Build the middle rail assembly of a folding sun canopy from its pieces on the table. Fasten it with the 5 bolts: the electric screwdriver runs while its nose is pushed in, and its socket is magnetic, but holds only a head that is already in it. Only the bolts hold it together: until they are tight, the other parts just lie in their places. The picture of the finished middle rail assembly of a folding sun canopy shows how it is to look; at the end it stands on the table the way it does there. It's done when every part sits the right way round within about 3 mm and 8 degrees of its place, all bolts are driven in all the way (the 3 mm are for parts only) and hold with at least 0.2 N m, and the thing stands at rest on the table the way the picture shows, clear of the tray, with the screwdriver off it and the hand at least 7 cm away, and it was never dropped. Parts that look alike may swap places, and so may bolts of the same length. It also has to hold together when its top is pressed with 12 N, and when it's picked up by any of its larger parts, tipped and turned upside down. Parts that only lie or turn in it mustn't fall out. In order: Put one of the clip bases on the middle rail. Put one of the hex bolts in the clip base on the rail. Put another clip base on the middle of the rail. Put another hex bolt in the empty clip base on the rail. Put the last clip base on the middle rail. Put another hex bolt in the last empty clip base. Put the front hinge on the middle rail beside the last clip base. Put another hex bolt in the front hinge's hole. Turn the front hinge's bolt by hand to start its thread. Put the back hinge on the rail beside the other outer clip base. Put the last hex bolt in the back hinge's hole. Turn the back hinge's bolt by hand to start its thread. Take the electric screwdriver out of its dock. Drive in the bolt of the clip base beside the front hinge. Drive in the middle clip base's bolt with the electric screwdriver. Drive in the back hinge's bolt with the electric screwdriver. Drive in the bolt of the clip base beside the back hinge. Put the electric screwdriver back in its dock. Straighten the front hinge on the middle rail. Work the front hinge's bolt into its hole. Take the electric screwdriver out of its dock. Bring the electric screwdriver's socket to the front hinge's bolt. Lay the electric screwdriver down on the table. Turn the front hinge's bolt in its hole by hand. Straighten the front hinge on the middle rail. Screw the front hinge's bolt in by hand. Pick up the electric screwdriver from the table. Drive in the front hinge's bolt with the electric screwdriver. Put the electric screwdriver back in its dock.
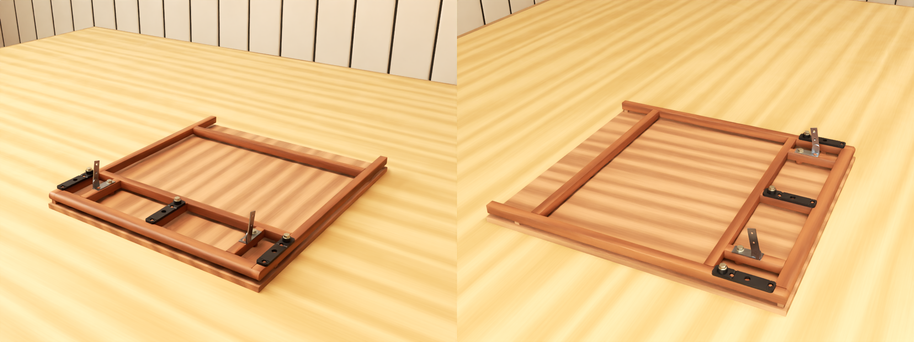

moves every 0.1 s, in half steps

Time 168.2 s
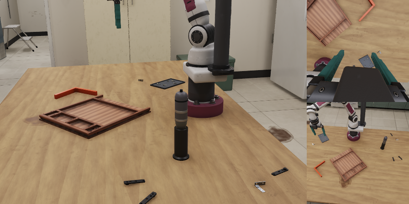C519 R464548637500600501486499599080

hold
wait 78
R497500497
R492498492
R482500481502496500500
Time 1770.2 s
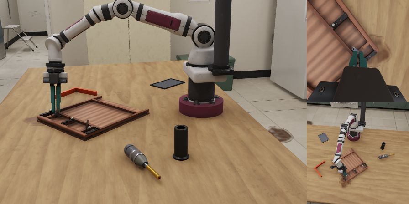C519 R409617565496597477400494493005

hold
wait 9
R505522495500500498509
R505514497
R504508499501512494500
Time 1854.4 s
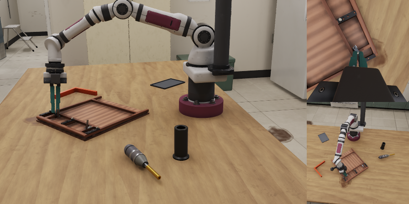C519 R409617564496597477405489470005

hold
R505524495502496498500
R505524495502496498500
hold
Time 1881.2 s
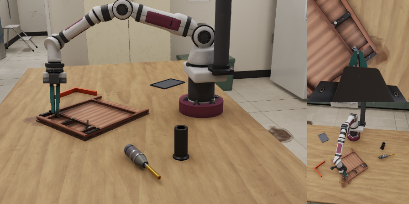C519 R409617564496597478401493485005

R505526495500496500500
R505528495500494498500
hold
R505528495502496500500
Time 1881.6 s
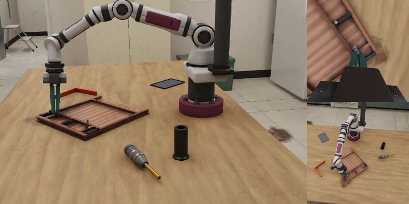C519 R409617564497597477402493483005

R505526495502496500500
hold
R505526495500494498500
hold
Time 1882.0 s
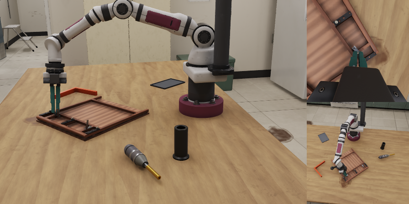C519 R409617564496597477402492482005

hold
R505526495502496498500
hold
R505528495500496500500
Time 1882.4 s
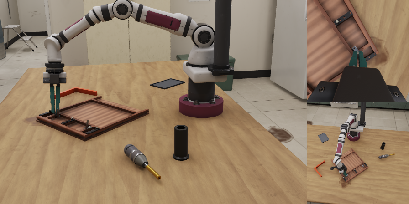C519 R409617564496597478402492480005

R505528495500494500500
hold
hold
R505528495500496498500
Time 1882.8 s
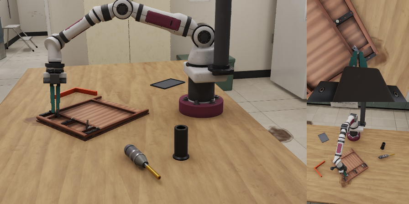C519 R409617564496597477403491479005

hold
R505526495502496500500
R505526495502494500500
hold
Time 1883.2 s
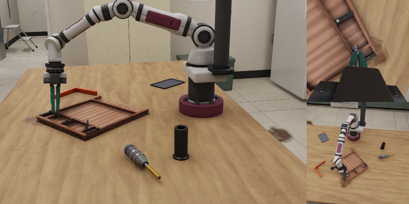C519 R409617564496597478403490477005

hold
R505526495500496498500
hold
R505526495500494498500
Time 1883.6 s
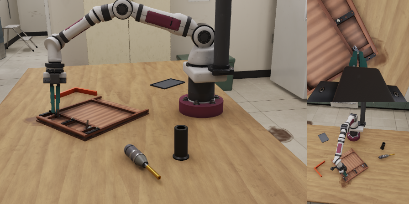C519 R409617564496597477403491476005

hold
hold
R505526495502496500500
hold
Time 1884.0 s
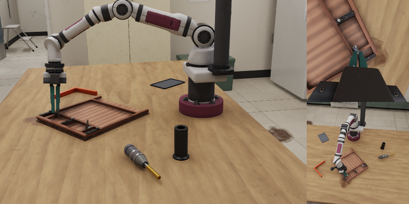C519 R409617564496597478404490474005

R505526495500496500500
R505526495500496498500
R505526495500494498500
hold
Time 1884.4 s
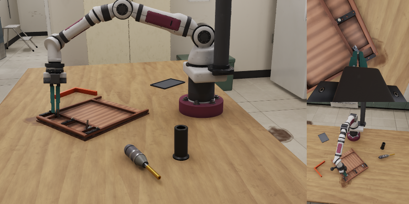C519 R409617564496597477404490473005

hold
R505526495502496500500
hold
R505526495500496498500
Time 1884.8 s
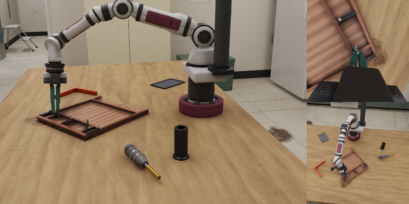C519 R409617564496597478405489471005

R505526495500494498500
hold
hold
R505526495502496500500
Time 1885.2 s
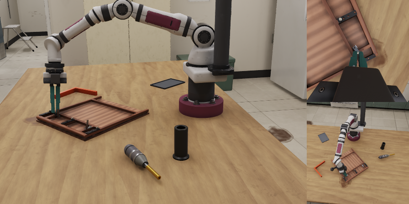C519 R409617564496597477405489470005

hold
R505526495500496498500
R505526495500494498500
hold
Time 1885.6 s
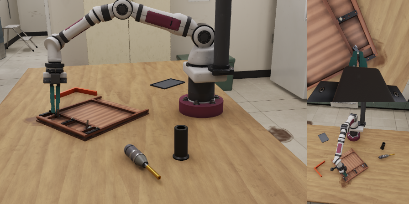C519 R409617564496597477406489468005

hold
R506526493500496498500
hold
R505526495502496500500
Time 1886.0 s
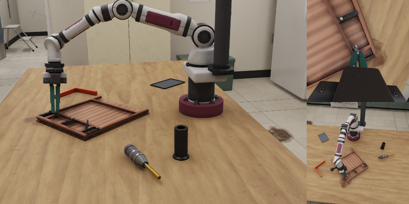C519 R409617564496597477406489467005

R505526495502494500500
hold
R505526495500496498500
R505526495500496498500
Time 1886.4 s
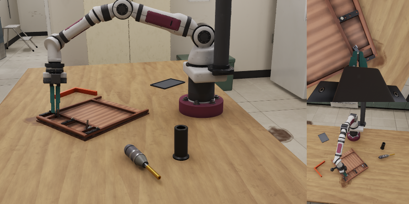C519 R409617564496597477407488465005

hold
R505526495502496500500
hold
R505526495500496498500
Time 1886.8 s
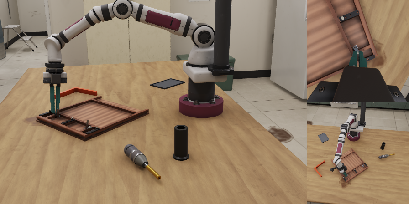C519 R409617564496597478407488464005

R505526495500496498500
hold
hold
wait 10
R505522497500498498509
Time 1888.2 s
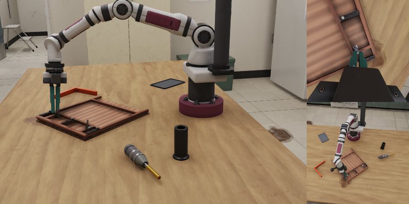C519 R409617564496597477408488463005

R506514499
R506508499501508496500
R506508499500530492500
R506508499499542487500
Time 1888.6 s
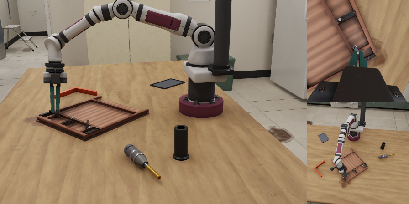C519 R409617564496597477403490476006

R506508499500528490500
hold
R506508499500502498500
hold
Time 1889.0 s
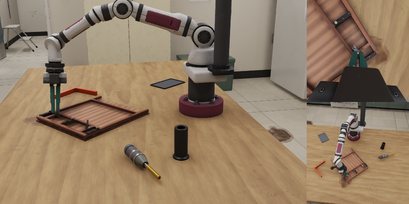C519 R409617564496597477402492484005

hold
R506508499501498496490
hold
R506508499500500498500
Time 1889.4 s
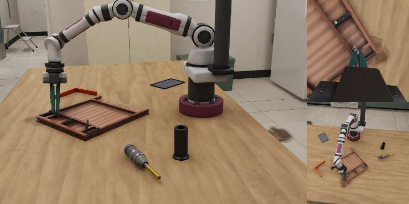C519 R409617564496597478402493484005

hold
hold
R504510499
R505514497
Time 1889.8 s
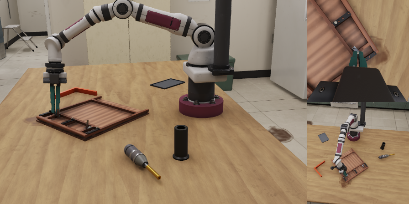C519 R409617564496597477402492484005

R505518497
R505520497
R505524495
R503528495
hold
R503530495
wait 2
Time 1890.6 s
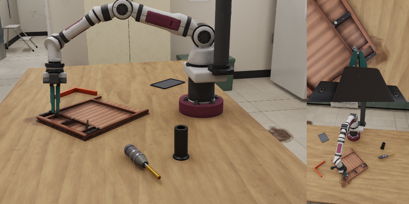C519 R409617564496597477401493484005

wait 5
R503528495500496500500
hold
hold
R504530493502496498500
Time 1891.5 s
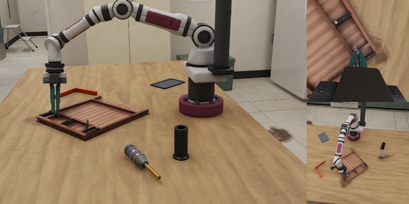C519 R409617564496597477402492483005

hold
R503530495500496500500
hold
R503530495502496500500
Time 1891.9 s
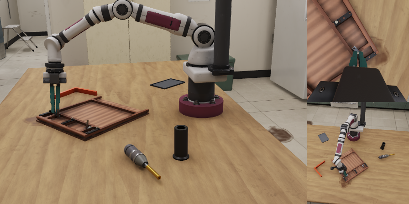C519 R409617564496597477402492482005

hold
hold
R505530495500496500500
hold
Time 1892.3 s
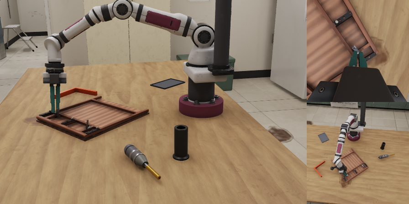C519 R409617564496597477402492481005

R505530495502496498500
R505530495502496498500
hold
R505530495500496500500
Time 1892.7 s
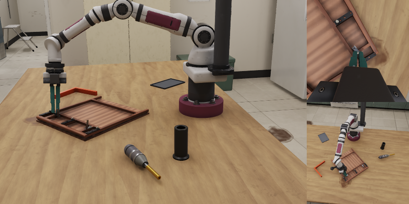C519 R409617564496597477403491479005

R505530495502494498500
R505530495502494498500
hold
R505530495500496500500
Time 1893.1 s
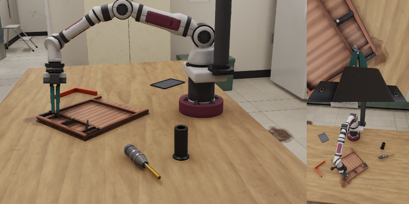C519 R409617564496597477403491477005

hold
R505530495502496498500
R505530495502496498500
hold
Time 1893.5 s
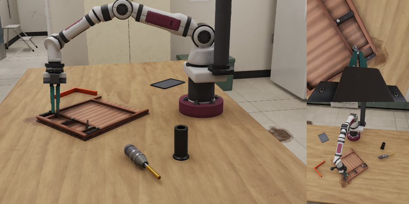C519 R409617564496597477403491476005

R505530495500494500500
hold
hold
R505530495502496498500
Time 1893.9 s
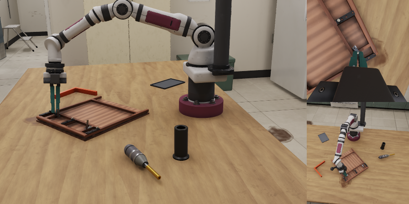C519 R409617564496597477404490475005

hold
R505530495502494500500
hold
hold
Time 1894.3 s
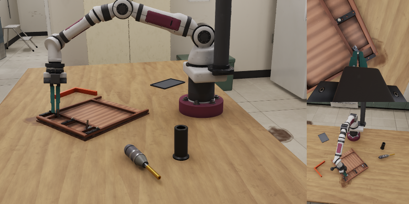C519 R409617564496597477404490473005

R505530495502496498500
hold
R505530495500494498500
hold
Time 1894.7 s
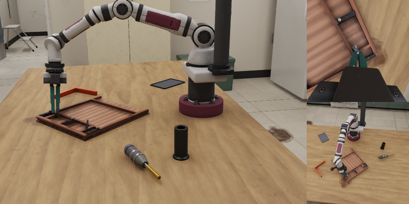C519 R409617564496597477405490472005

R505530495502496500500
R505530495502496500500
hold
R505530495500494498500
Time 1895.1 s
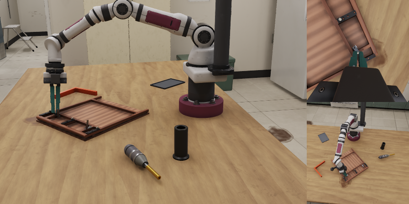C519 R409617564496597477405489471005

hold
hold
R506530493502496500500
hold
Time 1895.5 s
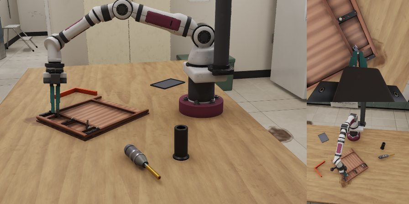C519 R409617564496597477406489469005

R506530493502496498500
R506530493500494498500
hold
hold
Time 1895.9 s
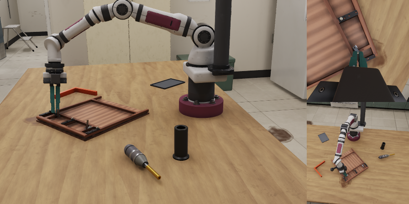C519 R409617564496597477406489467005

R506530493502496500500
hold
R506530493500494498500
hold
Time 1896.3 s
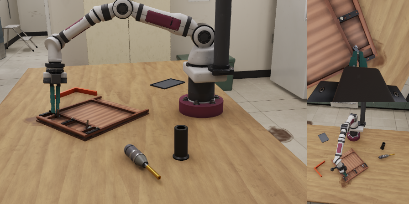C519 R409617564496597478407488466005

R505530495500496498500
R505530495500496500500
hold
hold
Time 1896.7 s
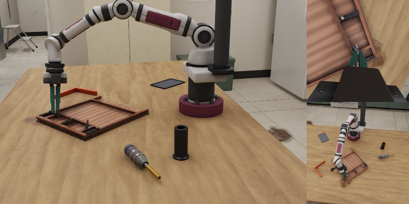C519 R409617564496597477407488464005

R505530495502496498500
R505530495502494498500
hold
R505530495500496500500
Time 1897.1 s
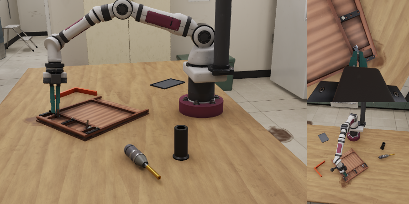C519 R409617564496597478408488463005

R506530493500496500500
hold
R505530495500496498500
R505530495500494498500
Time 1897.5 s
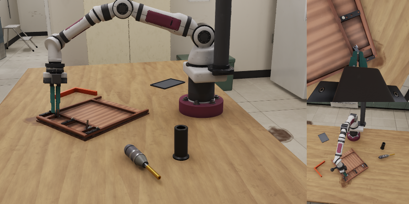C519 R409617564496597478408487462005

hold
hold
R505530495500496498500
hold
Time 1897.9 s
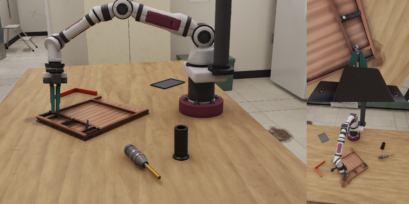C519 R409617564496597477409487460005

R505530495500496498500
R505530495502494500500
hold
hold
